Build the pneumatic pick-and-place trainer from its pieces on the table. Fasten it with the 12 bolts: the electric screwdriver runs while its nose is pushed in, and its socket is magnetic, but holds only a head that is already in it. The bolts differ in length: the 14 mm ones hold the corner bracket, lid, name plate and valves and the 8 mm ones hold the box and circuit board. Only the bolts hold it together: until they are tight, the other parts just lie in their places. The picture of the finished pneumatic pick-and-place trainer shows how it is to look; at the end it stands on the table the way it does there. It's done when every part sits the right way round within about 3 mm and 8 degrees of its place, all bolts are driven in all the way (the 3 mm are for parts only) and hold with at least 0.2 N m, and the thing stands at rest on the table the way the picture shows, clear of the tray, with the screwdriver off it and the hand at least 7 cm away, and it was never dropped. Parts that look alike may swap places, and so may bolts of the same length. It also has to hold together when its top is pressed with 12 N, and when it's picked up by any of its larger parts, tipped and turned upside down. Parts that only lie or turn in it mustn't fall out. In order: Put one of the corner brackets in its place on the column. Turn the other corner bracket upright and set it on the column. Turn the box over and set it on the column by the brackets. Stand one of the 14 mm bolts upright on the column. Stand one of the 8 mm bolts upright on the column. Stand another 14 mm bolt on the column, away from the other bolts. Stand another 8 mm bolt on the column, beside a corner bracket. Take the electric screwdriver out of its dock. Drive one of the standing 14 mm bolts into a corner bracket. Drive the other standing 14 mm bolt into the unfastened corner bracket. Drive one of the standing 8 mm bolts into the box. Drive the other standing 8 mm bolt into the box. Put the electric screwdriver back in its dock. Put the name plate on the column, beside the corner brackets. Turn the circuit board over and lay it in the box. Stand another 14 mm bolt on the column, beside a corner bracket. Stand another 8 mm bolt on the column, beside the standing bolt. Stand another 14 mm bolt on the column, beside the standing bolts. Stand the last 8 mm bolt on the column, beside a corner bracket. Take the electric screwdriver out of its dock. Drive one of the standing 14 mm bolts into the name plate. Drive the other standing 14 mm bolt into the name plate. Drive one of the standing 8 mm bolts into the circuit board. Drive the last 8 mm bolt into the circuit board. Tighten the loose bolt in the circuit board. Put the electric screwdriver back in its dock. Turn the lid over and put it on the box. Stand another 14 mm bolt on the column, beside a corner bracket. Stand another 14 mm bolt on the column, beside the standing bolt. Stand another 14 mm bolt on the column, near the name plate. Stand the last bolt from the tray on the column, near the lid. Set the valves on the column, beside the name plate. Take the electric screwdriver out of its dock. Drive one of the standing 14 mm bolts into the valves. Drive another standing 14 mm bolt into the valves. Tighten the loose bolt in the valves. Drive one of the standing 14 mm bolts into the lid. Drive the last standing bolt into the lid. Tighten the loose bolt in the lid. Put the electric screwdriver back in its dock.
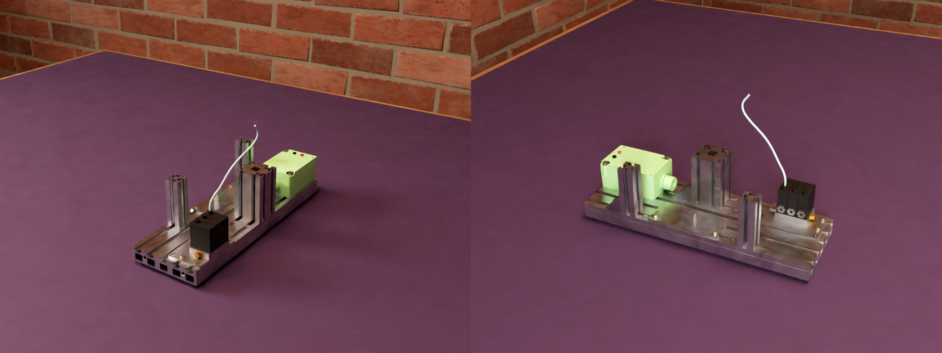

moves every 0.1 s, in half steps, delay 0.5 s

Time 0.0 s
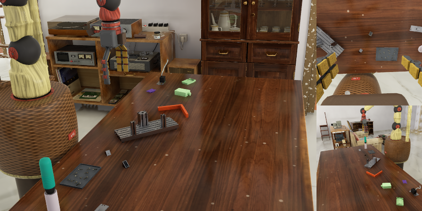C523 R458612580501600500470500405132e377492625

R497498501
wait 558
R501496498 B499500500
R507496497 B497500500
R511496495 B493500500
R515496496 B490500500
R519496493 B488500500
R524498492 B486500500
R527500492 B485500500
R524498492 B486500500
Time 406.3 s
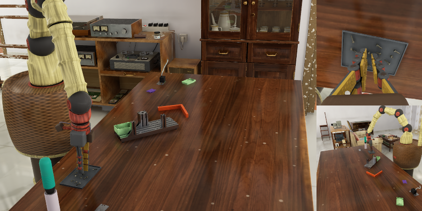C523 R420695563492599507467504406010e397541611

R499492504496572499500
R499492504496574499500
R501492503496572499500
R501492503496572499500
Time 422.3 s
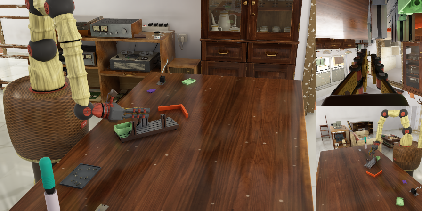C523 R478674636585528545453499589006e401555628

hold
hold
hold
hold
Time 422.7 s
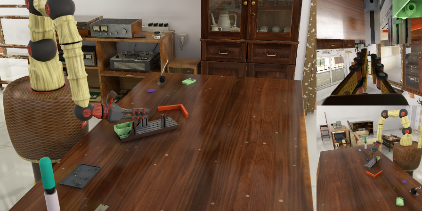C523 R477675637585528545453499588006e401555628

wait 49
R496496507
R488494518497500498500
R480494534495498497500
R474492547493498496500
R471496551492498497500
R475506541
R482514527498498499500
R492510512
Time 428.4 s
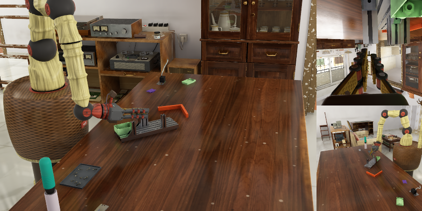C523 R476675639585528545453500588006e401554629

R498502503
hold
hold
hold
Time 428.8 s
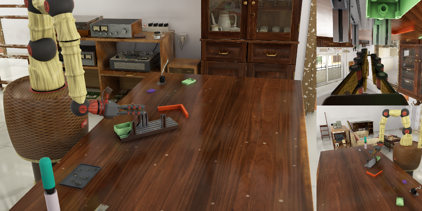C523 R470675648585528544453505588006e400554632

hold
hold
hold
hold
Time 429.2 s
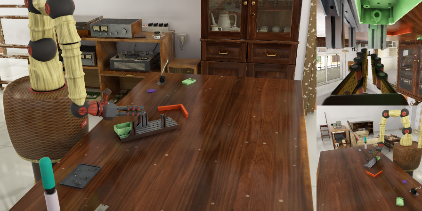C523 R470677648585528545452505588006e400555631

hold
hold
R499496502
R501496503498500499500
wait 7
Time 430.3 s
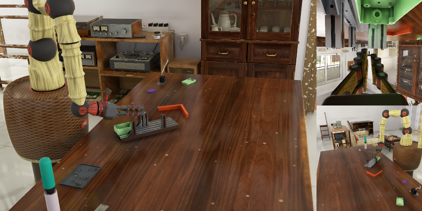C523 R470676648585528545452505587006e400555632

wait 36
R500500500
R502504501
hold
R501502503
R499500502
R498502503
R498502503
R498504503
R499502502
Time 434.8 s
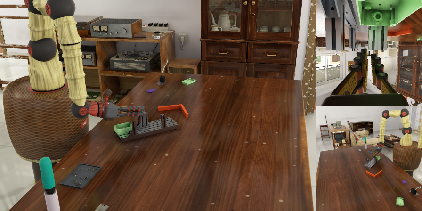C523 R471677648585528545452505587006e401556631

R499500502
R499500502
R498500503
R498502503
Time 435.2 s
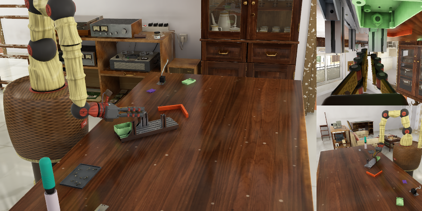C523 R471679649585528545452505587006e401557631

R498502503
R499496502
hold
hold
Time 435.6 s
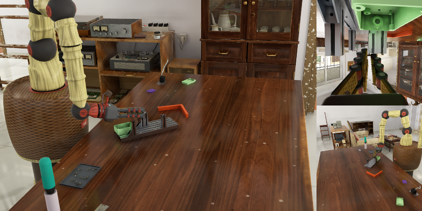C523 R471679649585528545452506587006e401558631

hold
hold
hold
hold
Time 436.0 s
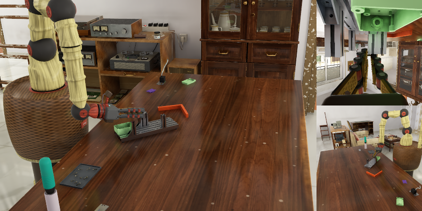C523 R471679649585528545452505588006e401557631

hold
hold
hold
R498498503
R496498502
R494498501
R491498499
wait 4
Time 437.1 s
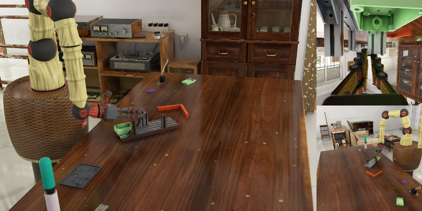C523 R470679649585528545452506588006e401557631

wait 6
R496498502500500500506
hold
hold
R498498503499500502500
hold
hold
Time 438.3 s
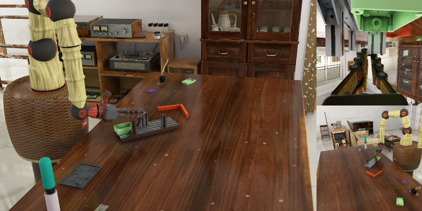C523 R470679648585527545452505588006e401558630

hold
hold
hold
hold
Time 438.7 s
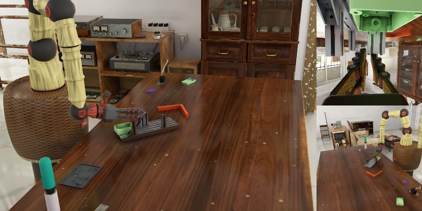C523 R470679648585528545452505588012e401557630

hold
hold
hold
hold
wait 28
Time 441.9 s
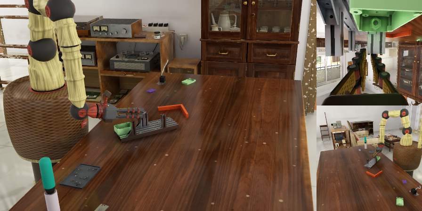C523 R470679648585528545452505588012e401557630

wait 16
R499498502
R497490498
R494478491
R483470472488498499500
R472474452473492497500
R465480441456486495500
R464488438443480496500
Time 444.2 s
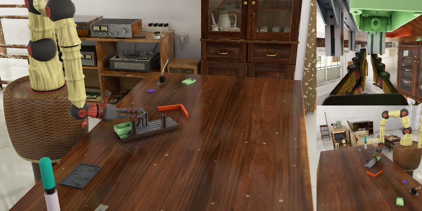C523 R469679648585528545452505588012e400557630

R464492438436476496500
R463494440434474495500
R465496441436470496500
R468498440437468497500
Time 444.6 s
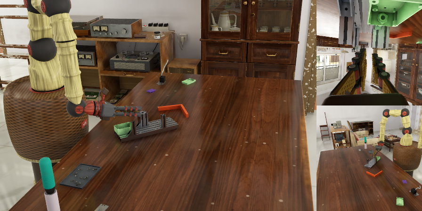C523 R465674640583534544448521583012e393550631

R469502441437464497500
R467504442439462498500
R464502445440460501500
R464498445441458502503
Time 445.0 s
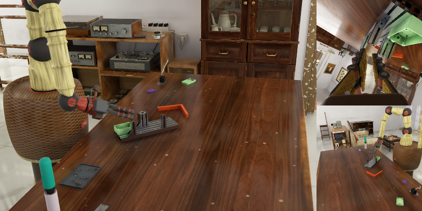C523 R458673629579548540439551560012e385542634

R463496447444456501500
R462498446447454504500
R464500445449452505500
R467502445448450506495
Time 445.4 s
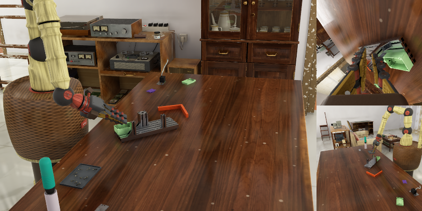C523 R451674616569564534430570510012e381539637

R465502444451448506500
R463504444454446508500
R462504441456444509505
R464506438457444510500
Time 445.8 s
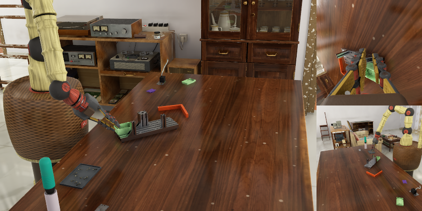C523 R444674605558577528433564462015e379536639

R464508438461442512515
R464510438462442513500
R465510441464440515500
R463510444467440517500
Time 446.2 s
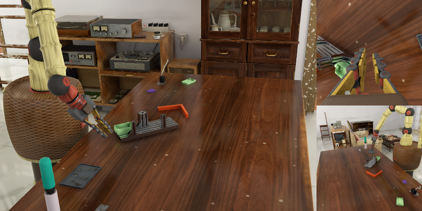C523 R436675594545587521454542422011e378536640

R464510445471438519503
R464510445473438518494
R464512445475436520500
R464512442477436521500
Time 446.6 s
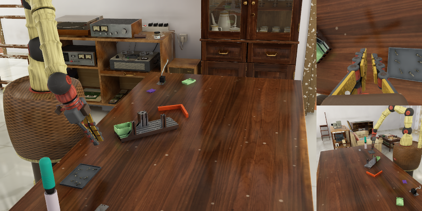C523 R429678581531594513489517402011e379537637

R463516444480440523500
R464522442484448521500
R465528441490464515500
R465534441
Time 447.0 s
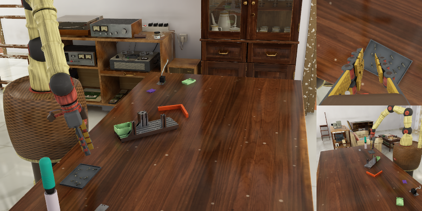C523 R422681571517598506526501403026e381539634

R473536458
R485536483
R496528502497500501500
R497522508
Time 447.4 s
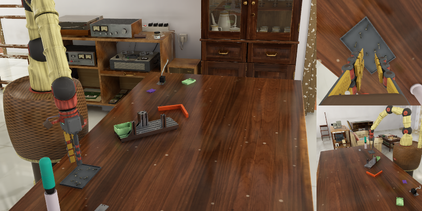C523 R414685559503600498562497421022e383544627

R499512504
R497504501
hold
hold
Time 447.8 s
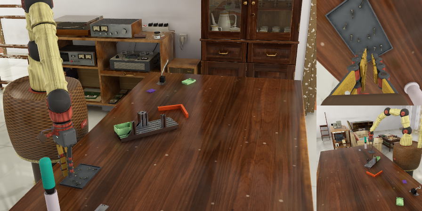C523 R410694552501600497565497424011e383550621

hold
hold
hold
hold
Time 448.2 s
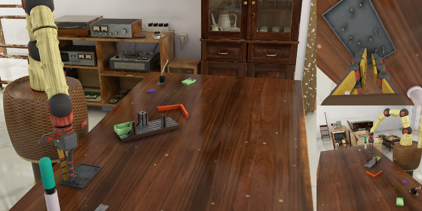C523 R409696552501600497565497424011e384551621

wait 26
R498502503502500497500
R494506501503498495500
R494506501503498495500
hold
hold
hold
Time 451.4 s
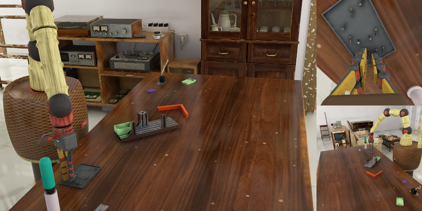C523 R409696552501600497565497424011e383551621

hold
hold
hold
hold
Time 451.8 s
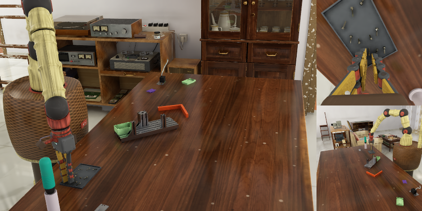C523 R409697552503600499565497424011e383552619

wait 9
R499498502
R497502501
R496504502
R498504503
R501504503
R501502503
R499496502
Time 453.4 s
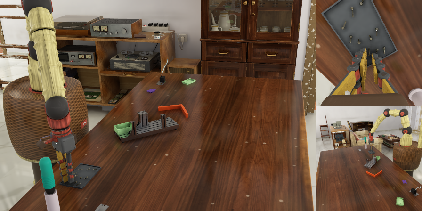C523 R409698552503600499565497424011e383552619

hold
hold
hold
hold
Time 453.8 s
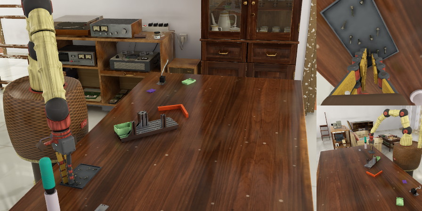C523 R409699552503600499565497424011e383553619

hold
hold
hold
hold
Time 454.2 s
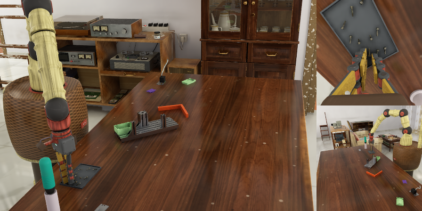C523 R409699552503600499565497424011e383553619

hold
hold
hold
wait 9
R501498503
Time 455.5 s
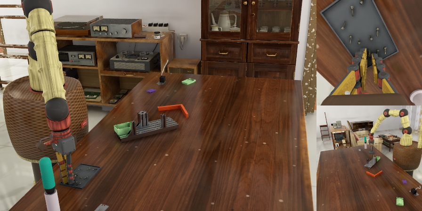C523 R409699552503600499565497424011e383553619

R501498503500500500496
hold
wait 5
R499498502498500499497
hold
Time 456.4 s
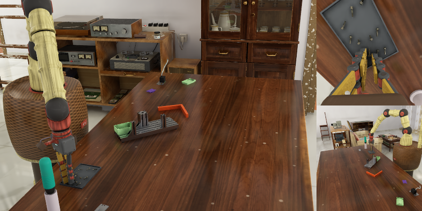C523 R409699552503600499565497424007e383553619

hold
hold
hold
hold
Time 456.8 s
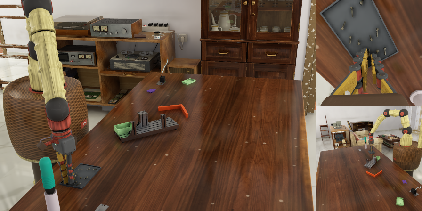C523 R409699552503600498565497424006e383553619

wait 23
R499484502
R499464502
R517446514506510506500
R541444536514524514500
R560452551523538523500
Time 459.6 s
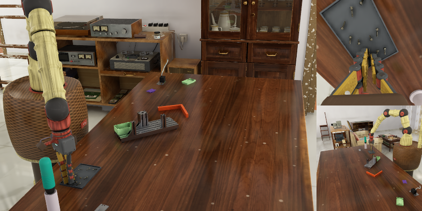C523 R409699552504600498565496424006e383553619

R565464557531548530500
R566474560536554533500
R566478560537556534500
R567476561537556534500
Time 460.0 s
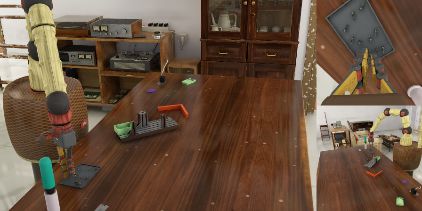C523 R413691555500600502559502420006e385548622

R570472565537558534500
R570472565537558534500
R569476562536558533500
R570480561536558533500
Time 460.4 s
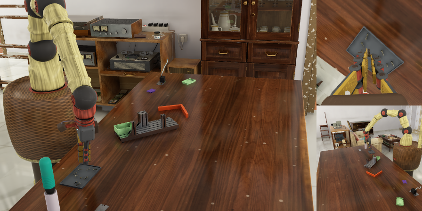C523 R429684567482593531519535408006e398554617

R569480562537558534500
R571482564537558534500
R572484565538558533500
R572486565537558531500
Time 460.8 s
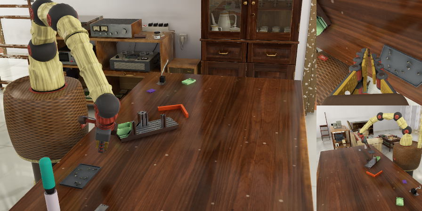C523 R442679578479579557478553418006e408565610

R572484565536558533500
R572482565537558534500
R572480565537560534500
R571484564537560531500
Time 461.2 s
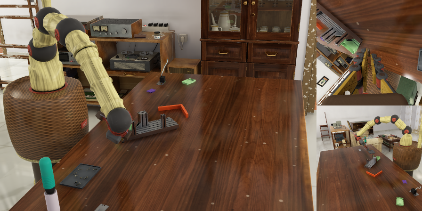C523 R459676591492555583433559455006e414577605

R572484562536560533500
R572488562536558533500
R571490564536558533500
R568494567534558532500
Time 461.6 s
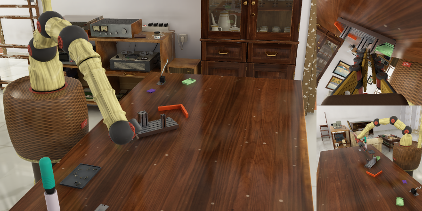C523 R473674601513537592412547494006e416581604

R569494570532554531500
R565496572525540524500
R559502575
R538510561
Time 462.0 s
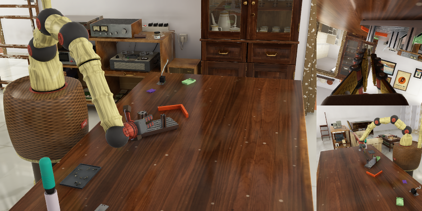C523 R487672613543521588411522539006e416577608

R512514539500502500500
R495510518
hold
hold
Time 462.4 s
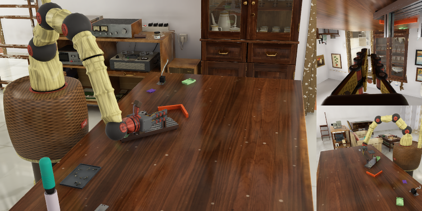C523 R502672629563516576423499564006e420571616

hold
hold
hold
R498496503
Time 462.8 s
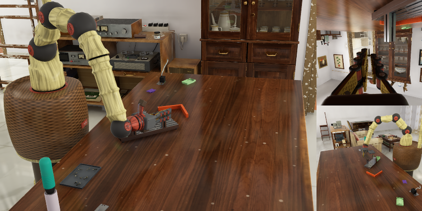C523 R502674632563516576423499564006e422572618

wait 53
R496496507
R491496521
R483496537498500499500
R478496548497500498500
R476500547
R481506536499498497500
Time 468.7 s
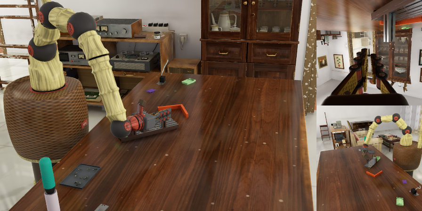C523 R502674633563516576423499564006e422572618

R486510522
R493506510
hold
hold
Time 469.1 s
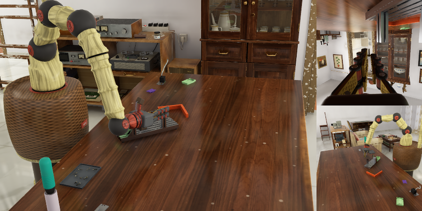C523 R498674641564517575424501565006e421569622

hold
hold
hold
hold
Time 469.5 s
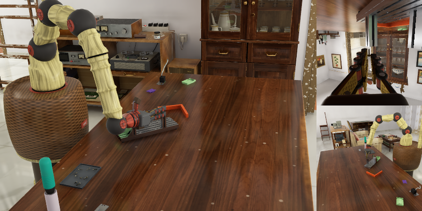C523 R496676643563516576423501564006e422570622

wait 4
R498498503
R499500504
R501504503
hold
R499502502
R497502501
R497504501
R500504500
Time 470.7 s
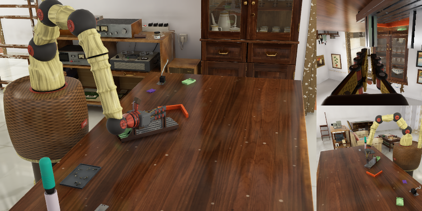C523 R497677643563516576423501564006e422570622

R503504502
R502506504
R501508503
R497506501
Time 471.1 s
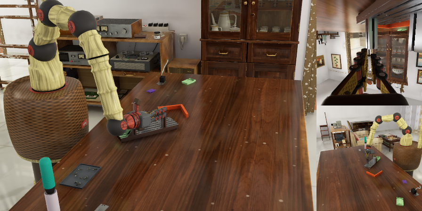C523 R497678643563516576423501564006e422571621

R497504501
R499496502
hold
hold
